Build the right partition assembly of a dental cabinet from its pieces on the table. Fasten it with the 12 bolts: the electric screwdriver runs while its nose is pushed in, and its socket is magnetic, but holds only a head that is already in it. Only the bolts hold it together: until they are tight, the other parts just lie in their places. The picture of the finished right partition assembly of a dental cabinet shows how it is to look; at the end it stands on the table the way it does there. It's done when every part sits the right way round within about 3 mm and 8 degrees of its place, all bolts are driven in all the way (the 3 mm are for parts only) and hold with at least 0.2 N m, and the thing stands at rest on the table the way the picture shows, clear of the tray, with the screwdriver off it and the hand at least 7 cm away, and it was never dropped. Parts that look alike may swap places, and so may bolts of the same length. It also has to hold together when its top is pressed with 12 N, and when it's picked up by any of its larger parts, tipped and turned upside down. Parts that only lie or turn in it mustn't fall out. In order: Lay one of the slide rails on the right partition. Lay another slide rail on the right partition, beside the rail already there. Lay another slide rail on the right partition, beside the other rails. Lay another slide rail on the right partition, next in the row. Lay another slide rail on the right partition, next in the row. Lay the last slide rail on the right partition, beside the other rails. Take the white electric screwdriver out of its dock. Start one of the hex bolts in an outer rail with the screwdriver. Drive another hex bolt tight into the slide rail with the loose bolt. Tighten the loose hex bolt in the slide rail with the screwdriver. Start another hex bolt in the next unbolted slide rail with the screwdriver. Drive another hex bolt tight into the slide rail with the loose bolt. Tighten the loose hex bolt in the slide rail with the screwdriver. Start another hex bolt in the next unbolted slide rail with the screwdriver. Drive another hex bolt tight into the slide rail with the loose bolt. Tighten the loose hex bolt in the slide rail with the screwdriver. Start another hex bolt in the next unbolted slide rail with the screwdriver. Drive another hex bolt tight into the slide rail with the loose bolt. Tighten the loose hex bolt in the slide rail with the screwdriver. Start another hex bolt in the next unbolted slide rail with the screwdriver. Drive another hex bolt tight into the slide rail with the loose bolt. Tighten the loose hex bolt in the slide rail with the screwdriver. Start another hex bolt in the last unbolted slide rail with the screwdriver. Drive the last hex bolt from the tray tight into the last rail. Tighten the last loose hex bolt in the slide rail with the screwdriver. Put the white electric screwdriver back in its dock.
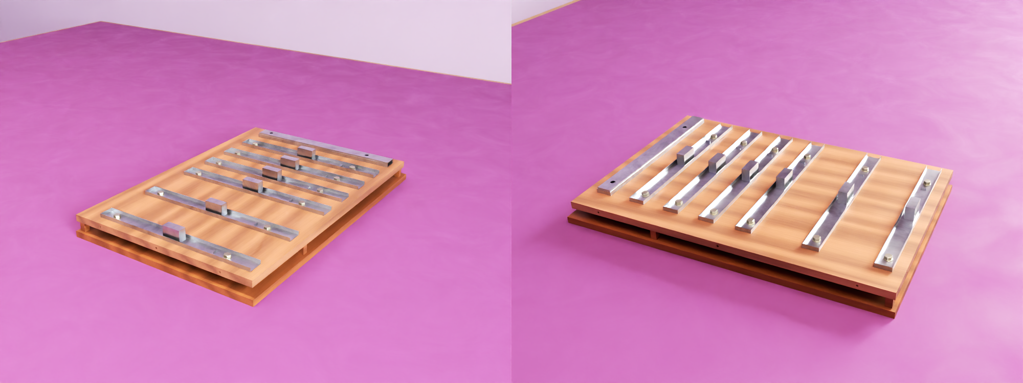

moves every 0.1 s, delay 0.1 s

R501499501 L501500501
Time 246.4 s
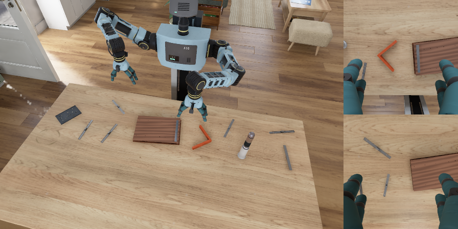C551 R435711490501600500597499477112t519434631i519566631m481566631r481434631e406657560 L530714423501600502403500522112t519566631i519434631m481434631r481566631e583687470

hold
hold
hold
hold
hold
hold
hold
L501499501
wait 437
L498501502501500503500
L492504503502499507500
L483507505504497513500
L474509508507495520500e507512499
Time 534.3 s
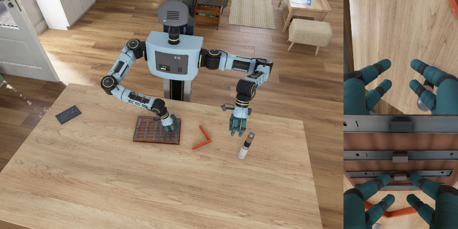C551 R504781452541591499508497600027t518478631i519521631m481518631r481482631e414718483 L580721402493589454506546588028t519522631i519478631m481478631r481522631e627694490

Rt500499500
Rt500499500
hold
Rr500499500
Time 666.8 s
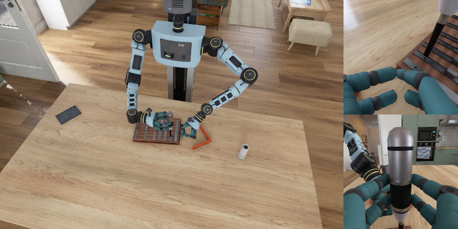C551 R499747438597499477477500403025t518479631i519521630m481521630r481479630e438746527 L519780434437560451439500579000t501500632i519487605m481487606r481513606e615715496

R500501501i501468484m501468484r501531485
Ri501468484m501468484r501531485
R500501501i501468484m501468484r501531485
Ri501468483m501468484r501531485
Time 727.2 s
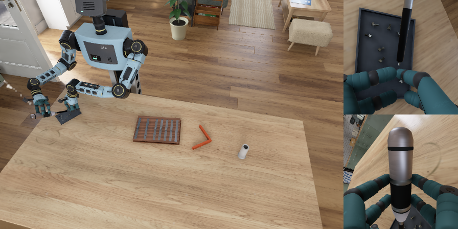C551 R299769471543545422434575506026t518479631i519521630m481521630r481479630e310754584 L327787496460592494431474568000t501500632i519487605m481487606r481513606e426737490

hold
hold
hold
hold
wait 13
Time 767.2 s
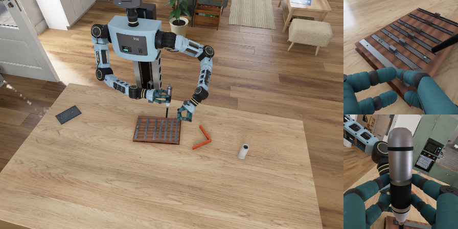C551 R496745485597502478480460410025t518479631i519521630m481521630r481479630e385751547 L514779465437560451439500579000t501499632i519487605m481487606r481513606e560725567

R486495492508502505500i499470485m499468484r499531484
R485495493508502505500i499470485m499468484r499531484
R483496493508502505500i499470485m499468484r499531484
R482496493508502505500i499470485m499468484r499531484
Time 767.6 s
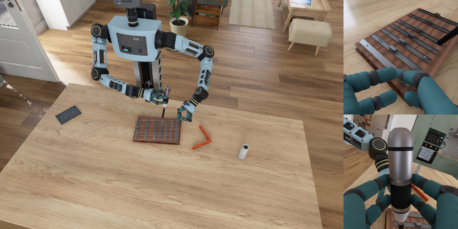C551 R492744482597510476480468408025t518479631i519521630m481521630r481479630e379748543 L514779465437560451439500579000t501499632i519487605m481487606r481513606e560725567

R479497492509502505500i499470485m499468484r499531484e481486488
R476497491509502506500i499470485m499468484r499531484
R472497490510502506500i499470485m499468484r499531484
R468498490510502507500i499470485m499468484r499531484
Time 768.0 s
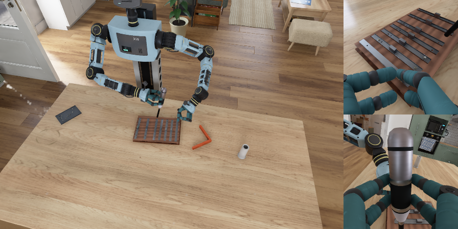C551 R485744479595519475480476405025t518479631i519521630m481521630r481479630e373743539 L514779465437559451439500579000t501499632i519487605m481487606r481513606e560725567

R464499490511502507500i499470485m499468484r499531484
R462500490512502508500i499470485m499468484r499531484
R460500489512503508500i499470485m499468484r499531484
R460501489511503507500i499470485m499468484r499531484
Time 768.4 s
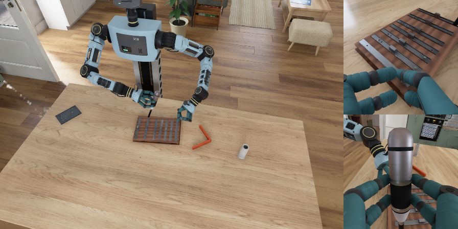C551 R473744475592530476479487403025t518479631i519521630m481521630r481479630e365739537 L514779465437560451439500579000t501499632i519487605m481487606r481513606e560725568

R460502489511502507500i499470485m499468484r499531484
R459502489510502507500i499470485m499468484r499531484
R459503490510502507500i499470485m499468484r499531484 L500498501
R459504491510502507500i499470485m499468484r499531484 L499494501
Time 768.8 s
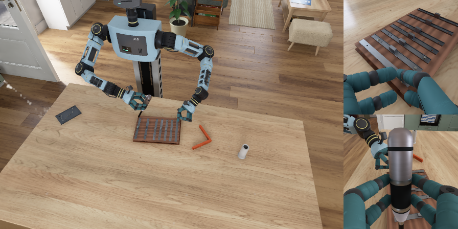C551 R460746471589541477476498403025t518479631i519521630m481521630r481479630e358735537 L514779465437560451439500579000t501499632i519487605m481487606r481513606e560725568

R459504490510502507500i499470485m499468484r499531484 L497489502499501499500
R460505490511502506500i499470485m499468484r499531484 L492485506498504497500
R460506491511502506500i499470485m499468484r499531484 L483485510497509495500
R460506492510503506500i499470485m499468484r499531484e487487499 L468491513495514494500e505491492
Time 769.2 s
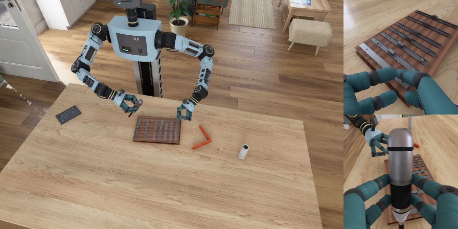C551 R447748467585550481474507404025t518479631i519521630m481521630r481479630e353732538 L512776466437560451441502580000t501499632i519487605m481487606r481513606e560724568

R460507492510503507500i499470485m499468484r499531484 L454498515494519493500
R460508492510502507500i499470485m499468484r499531484 L443502514494521494500
R460509492510502507500i499470485m499468484r499531484 L437503513493522495500
R461509492510502507500i499470485m499468484r499531484 L435502512493522496500
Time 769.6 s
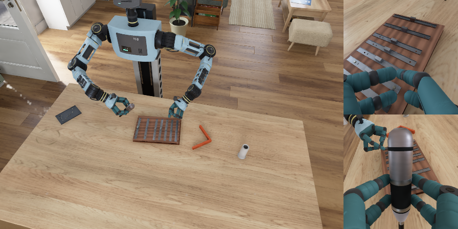C551 R433751464580558485470517406025t518479631i519521630m481521630r481479630e348728538 L497775470432562461459511590000t501499632i519487605m481487606r481513606e562721564

R461509492511503507500i499470485m499468484r499531484 L435500511493522497500
R461510492511503507500i499469485m499468484r499531484 L436499511492522497500
R461511491512503508500i499469485m499468484r499531484 L437497510491522497500
R462513491512503508500i499470485m499468484r499531484 L437496510490523497500
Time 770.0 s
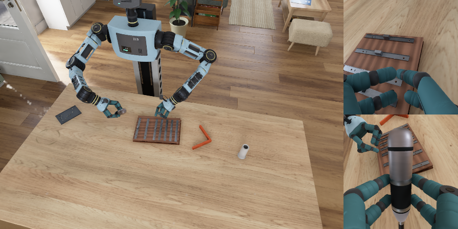C551 R420755461575566490466526410025t518479631i519521630m481521630r481479630e347725537 L475776474426562474483520596000t501499632i519487605m481487606r481513606e561721550

R463513491512503508500i499470485m499468484r499531484 L436495510490523497500
R466513492512502508500i499470485m499468484r499531484 L435494510489524497500
R470513492511502508500i499469485m499468484r499531484 L434493511488524496500
R474513493510502508500i499469485m499468484r499531484 L434492512486525496500
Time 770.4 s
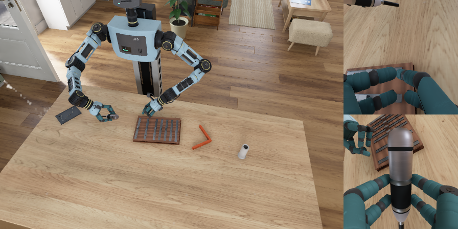C551 R408760458568573498460535415025t518479631i519521630m481521630r481479630e348721534 L453775477423563486509532594000t501499632i519487605m481487606r481513606e553732541

R479512494509502507500i499470485m499468484r499531484 L434491513485526496500
R483511495509502506500i499470485m499468484r499531484 L434491513484527496500
R487509496507502505500i499470485m499468484r499531484 L434491514482528495500
Ri499470485m499468484r499531484 L434492515481530495500
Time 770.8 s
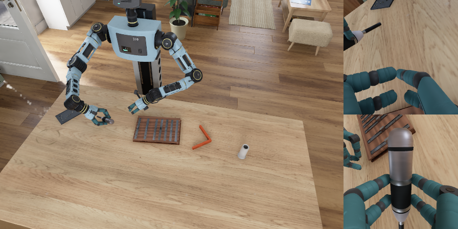C551 R401765455563577505456541420025t518479631i519521630m481521630r481479630e353718530 L431772482424565498537546581000t501499632i519487605m481487606r481513606e539742530

R496502500502501502500i499470485m499468484r499531484 L435492516479531494500
Ri499470485m499468484r499531484 L438493516477531493500
Ri499470485m499468484r499531484 L443494515476531493500
R500498502i499470485m499468484r499531484 L448497514475531492500
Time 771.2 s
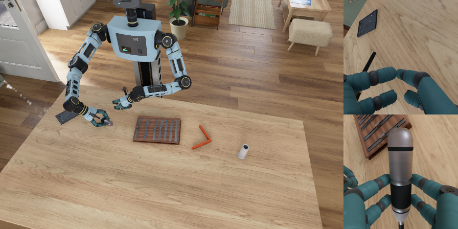C551 R400767455561579507454543422025t518479631i519521630m481521630r481479630e356717528 L410771487430571507564558550000t501499632i519487605m481487606r481513606e520746518

Ri499470485m499468484r499531484 L452498512474531492500
Ri499470485m499468484r499531484 L456500510473530491500
Ri499470485m499468484r499531484 L460501509473529491500
Ri499470485m499468484r499531484 L464503507472528490500
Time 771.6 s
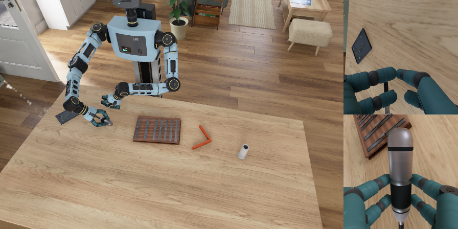C551 R400766455561579507454543422025t518479631i519521630m481521630r481479630e356717528 L394771491440580508580559507000t501499632i519487605m481487606r481513606e502742509

Ri499470485m499468484r499531484 L467504505472527490500
Ri499470485m499468484r499531484 L471505502471526490500
Ri499470485m499468484r499531484 L474506500471525489500
Ri499470485m499468484r499531484 L476507497470525489500
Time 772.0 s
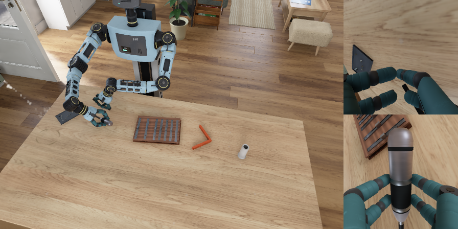C551 R399766455561579507454543422025t518479631i519521630m481521630r481479630e356717528 L383774493451587499582545463000t501499632i519487605m481487606r481513606e488735505

Ri499470485m499468484r499531484 L478507495470524488500
Ri499470485m499468484r499531484 L480508493469523488500
Ri499470485m499468484r499531484 L482508491469522487500
Ri499470485m499468484r499531484 L483509489469521487500
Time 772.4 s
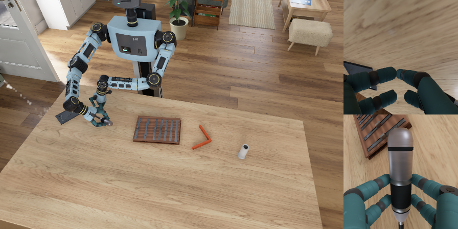C551 R399766455561579507454543422025t518479631i519521630m481521630r481479630e356717528 L376777491461590480571516431000t501499632i519487605m481487606r481513606e476729504

Ri499470485m499468484r499531484 L485509488470519488500
Ri499470485m499468484r499531484 L488509489474515490500
Ri499470485m499468484r499531484 L492507492480511492500
Ri499470485m499468484r499531484 L496504496488507495500
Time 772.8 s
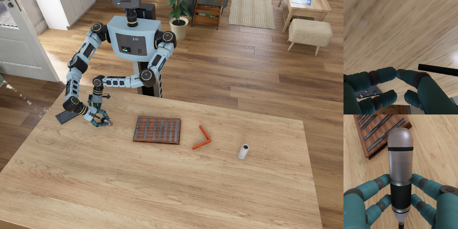C551 R399766455561579507454543422025t518479631i519521630m481521630r481479630e356717528 L372781486467585459554482418000t501499632i519487605m481487606r481513606e467724506

Ri499470485m499468484r499531484 L499501499494503498500
Ri499470485m499468484r499531484
Ri499470485m499468484r499531484
Ri499470485m499468484r499531484
